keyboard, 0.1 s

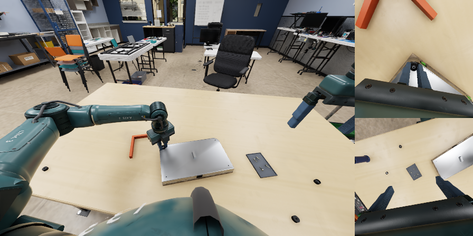R 366 214 218, 0 100 0, -98 0 17, 110. L -69 475 341, 0 100 0, 81 0 58, 18. Base. Head 10 41. Camera 527, 0 66 76, 100 0 0

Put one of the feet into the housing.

L> z15
